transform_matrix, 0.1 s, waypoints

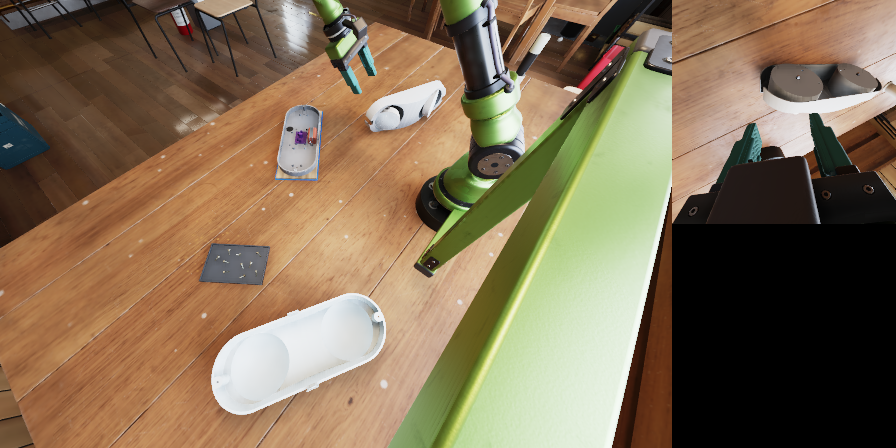R 377 -92 170, -42 -30 -86, -2 -94 34, 56. Camera 21 451 527, 30 -36 -88, -77 -64 0
matrix: 0.908 -0.016 -0.419 0.377 -0.157 -0.940 -0.304 -0.092 -0.389 0.342 -0.856 0.170; gripper: 0.056

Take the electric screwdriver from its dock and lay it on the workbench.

matrix: 0.881 -0.267 -0.391 0.339 -0.394 -0.870 -0.295 -0.155 -0.262 0.414 -0.872 0.193; gripper: 0.057
